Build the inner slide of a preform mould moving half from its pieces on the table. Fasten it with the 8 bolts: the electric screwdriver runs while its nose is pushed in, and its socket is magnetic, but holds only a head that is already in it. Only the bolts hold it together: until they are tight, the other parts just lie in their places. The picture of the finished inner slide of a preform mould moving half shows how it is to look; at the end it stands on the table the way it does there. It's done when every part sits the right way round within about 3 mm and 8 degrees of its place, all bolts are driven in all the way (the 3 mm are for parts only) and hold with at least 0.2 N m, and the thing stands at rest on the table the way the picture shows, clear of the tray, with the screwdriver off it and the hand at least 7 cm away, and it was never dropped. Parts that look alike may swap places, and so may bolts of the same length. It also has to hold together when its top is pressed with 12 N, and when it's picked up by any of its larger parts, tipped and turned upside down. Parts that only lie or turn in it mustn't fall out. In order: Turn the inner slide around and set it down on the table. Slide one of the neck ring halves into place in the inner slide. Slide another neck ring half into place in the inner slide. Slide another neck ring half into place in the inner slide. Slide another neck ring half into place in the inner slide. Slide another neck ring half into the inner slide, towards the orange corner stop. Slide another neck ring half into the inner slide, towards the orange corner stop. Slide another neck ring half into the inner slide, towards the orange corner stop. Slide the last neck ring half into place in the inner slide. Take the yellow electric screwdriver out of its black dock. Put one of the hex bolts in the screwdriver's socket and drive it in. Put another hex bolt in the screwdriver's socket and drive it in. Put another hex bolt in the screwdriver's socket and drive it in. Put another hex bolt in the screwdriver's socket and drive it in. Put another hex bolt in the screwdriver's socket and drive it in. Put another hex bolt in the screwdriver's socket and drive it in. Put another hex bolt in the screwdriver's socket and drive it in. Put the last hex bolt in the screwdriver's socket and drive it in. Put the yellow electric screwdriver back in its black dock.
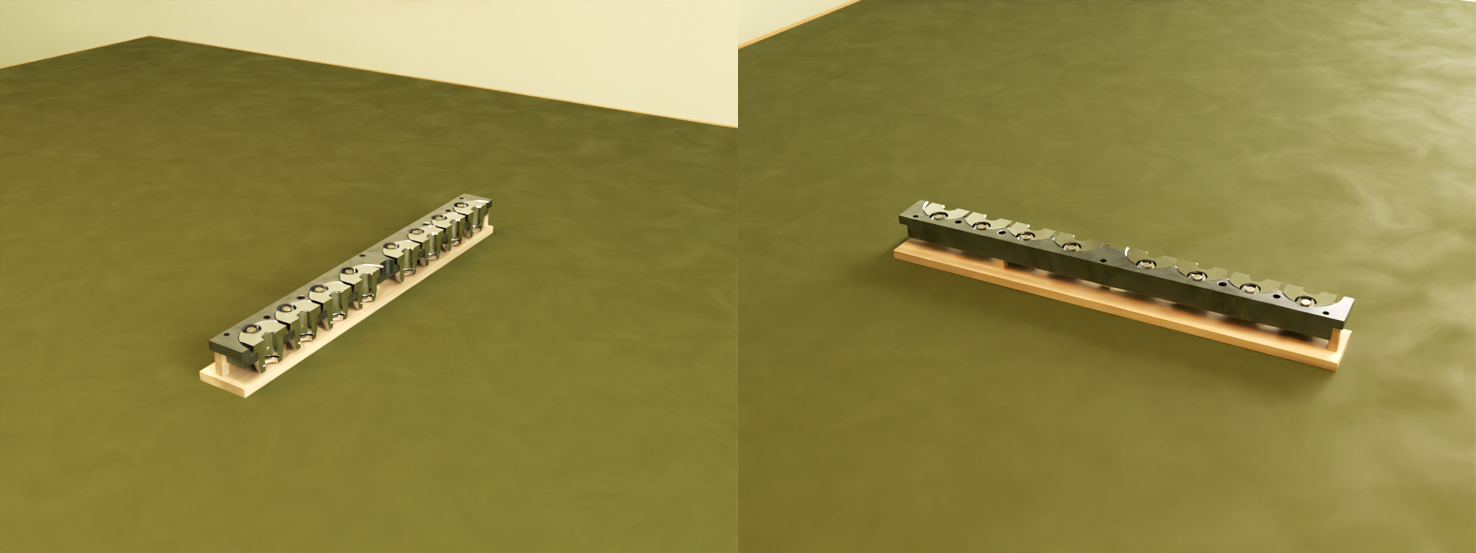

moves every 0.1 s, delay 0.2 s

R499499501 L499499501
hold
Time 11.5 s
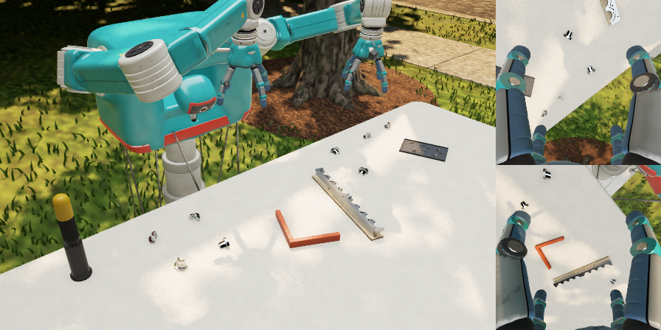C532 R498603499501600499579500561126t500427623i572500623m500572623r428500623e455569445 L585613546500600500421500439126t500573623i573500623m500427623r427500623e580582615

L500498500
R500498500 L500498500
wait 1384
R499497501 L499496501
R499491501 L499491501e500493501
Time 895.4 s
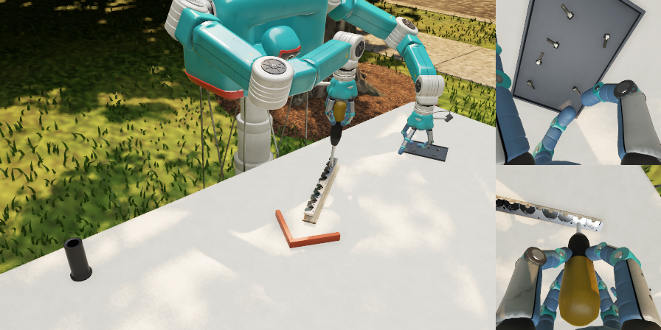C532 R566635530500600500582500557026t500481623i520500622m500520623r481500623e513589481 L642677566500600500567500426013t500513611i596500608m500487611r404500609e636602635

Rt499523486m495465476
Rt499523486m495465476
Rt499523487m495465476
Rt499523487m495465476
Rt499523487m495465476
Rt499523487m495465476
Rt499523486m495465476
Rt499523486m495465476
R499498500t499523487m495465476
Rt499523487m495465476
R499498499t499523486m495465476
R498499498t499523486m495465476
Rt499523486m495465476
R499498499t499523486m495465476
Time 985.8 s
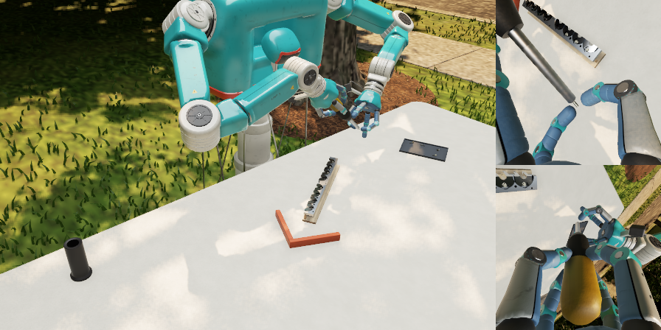C532 R564627532560564548561425525026t500481623i521500622m500521623r481500623e473611470 L588656553463574444417500556013t500513611i596500608m500487611r404500608e636600648

Rt498524486i471501482m493465476r533501477
Rt498524486i471501482m493465476r533501478
Rt498524486i471501482m493465476r533501478
Rt498524486i471501482m493465476r534501477
Rt498524486i471501482m493465476r534501477
Rt498524486i471501482m493465476r533501477
Rt498524486i471501482m493465476r533501478
Rt498524486i471501482m493465476r533501478
Rt498524486i471501482m493465476r534501477
Rt498524486i471501482m493465476r534501477
Rt498524486i471501482m493465476r533501477
Rt498524486i471501482m493465476r533501478
Rt498524486i471501482m493465476r533501478
Rt498524486i471501482m493465476r534501477
Rt498524486i471501482m493465476r534501477
Rt498524486i471501482m493465476r533501477
Rt498524486i471501482m493465476r533501478
Rt498524486i471501482m493465476r533501478
Rt498524486i471501482m493465476r534501477
Rt498524486i471501482m493465476r534501477
Rt498524486i471501482m493465476r533501477
Rt498524486i471501482m493465476r533501478
Rt498524486i471501482m493465476r533501478
Rt498524486i471501482m493465476r534501477
Rt498524486i471501482m493465476r534501477
Rt498524486i471501482m493465476r533501477
Rt498524486i471501482m493465476r533501478
Rt498524486i471501482m493465476r533501478
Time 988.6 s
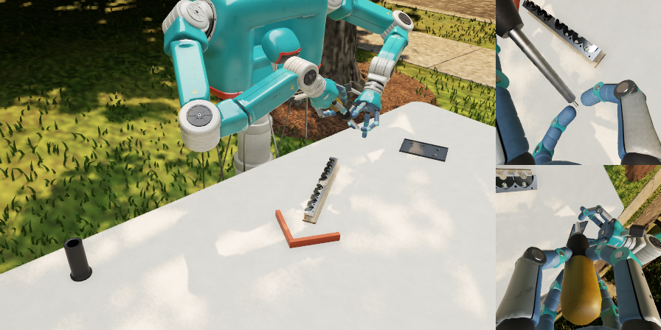C532 R564627532560564548561425525026t500481623i521500622m500521623r481500623e473611470 L588656553463574444417500556013t500513611i596500608m500487611r404500608e636600648

Rt498524486i471501482m493465476r534501477
Rt498524486i471501482m493465476r534501477
Rt498524486i471501482m493465476r533501477
Rt498524486i471501482m493465476r533501478
Rt498524486i471501482m493465476r533501478
Rt498524486i471501482m493465476r534501477
Rt498524486i471501482m493465476r534501477
Rt498524486i471501482m493465476r533501477
Rt498524486i471501482m493465476r533501478
Rt498524486i471501482m493465476r533501478 L500498501
R496496500t498524486i471501482m493465476r534501477 L505497503
R493493499t498524486i471501482m493465476r534501477 L511495506
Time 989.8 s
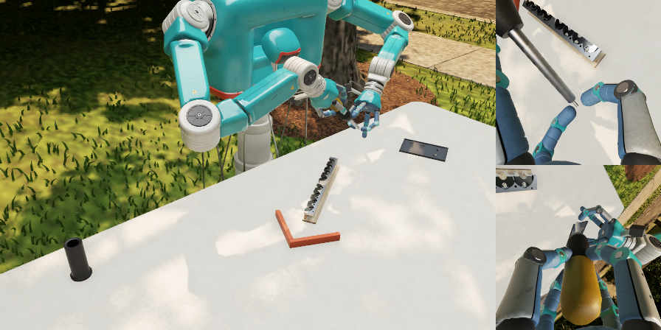C532 R564627532560564548561425525026t500481623i521500622m500521623r481500623e473611470 L588656553463574444417500556013t500513611i596500608m500487611r404500608e636600648

R491492498499500501500t498524486i471501482m493465476r533501478 L516493507
R491492497498499502500t498524486i471501482m493465476r533501478 L519491508
R492492496497499504500t498524486i471501482m493465476r533501478 L518492507
R494493494496499506500t498524486i471501482m493465476r534501477 L516493507
R497494490492498511500t498524486i471501482m493465476r534501477 L518494507502500499500
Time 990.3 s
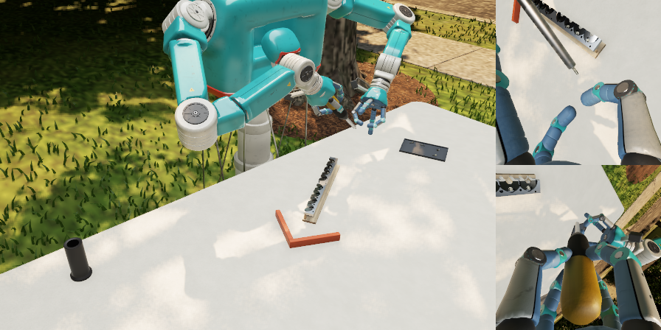C532 R561624531558567547562427527026t500481623i521500622m500521623r481500623e472607468 L596653557463574444417500556013t500513611i596500608m500487611r404500608e638591652

R501495487489497515500t498524486i471501482m493465476r534501477 L523495506503500498500
R505496486488496516500t498524486i471501482m493465476r533501478 L524499505504499497500
R506497486488496517500t498524486i471501482m493465476r533501478 L520502505505499497500
R505497486489496516500t498524486i471501482m493465476r534501477 L519502504506499496500
R504498487489496515500t498524486i471501482m493465476r534501477 L521502504507499496500
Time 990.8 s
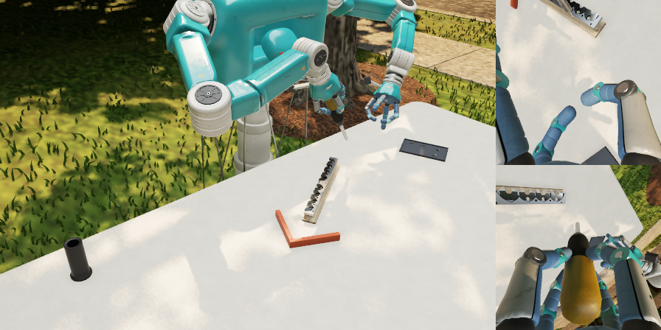C532 R561623524537586536576449542026t500481623i521500623m500521623r481500623e485593465 L607652560466578447416500555013t500513611i596500608m500487611r404500608e638585654

R504498488490496514500t498524486i471501482m493465476r533501477 L529506504509499494500
R504497490492497513500t498524486i471501482m493465476r533501478 L537509505511498492500
R504498490492498512500t498524486i471501482m493465476r533501478 L542511507512498492500
R504499491492497511500t498524486i471501482m493465476r534501477 L544511507513498491500
R503501491493497511500t498524486i471501482m493465476r534501477 L545511508513498491500
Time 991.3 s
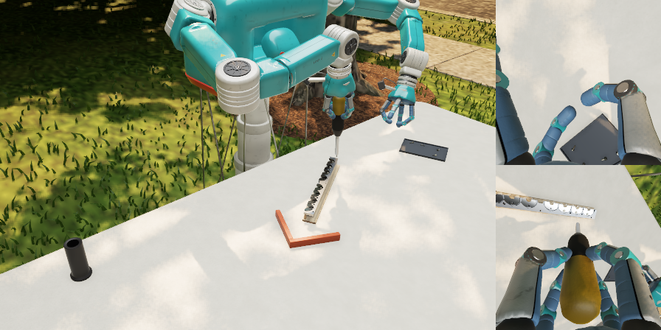C532 R563624517510597521582480553026t500481623i521500622m500521623r481500623e499583468 L623657562476589461415500553013t500513611i596500608m500487611r404500608e640583650

R503502491493497511500t498524486i471501482m493465476r534501477 L546511508513497490500e504498482
R502503493494498509500t498524486i471501482m493465476r533501478 L546510507513497490500
R501503496496499506500t498524486i471501482m493465476r533501478 L544509506512498491500
R500504498498499504500t498524486i471501482m493465476r533501477 L538509505511498492500
R500504499t498524486i471501482m493465476r534501477 L533509503510498492500
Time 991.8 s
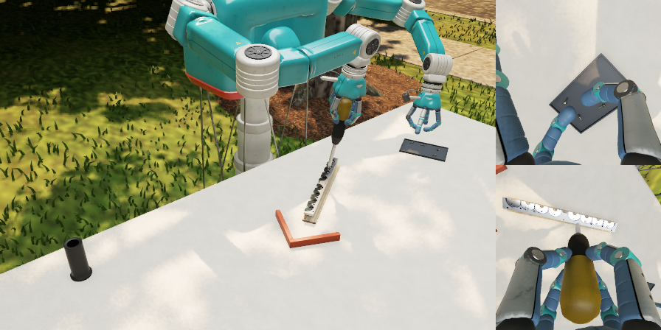C532 R564626512490599509581503558026t500481623i521500622m500521623r481500623e507579473 L649664566493598483413502549013t500513611i596500608m500487611r404500608e642584640

R499504500499500500500t498524486i471501482m493465476r534501477 L526512503508498493500
R499505500t498524486i471501482m493465476r533501477 L518514503505499495500
R499504501500500500500t498524486i471501482m493465476r533501478 L509516503
R499503501t498524486i471501482m493465476r533501478 L503516503501500499500
R499502501t498524486i471501482m493465476r534501477 L500513502
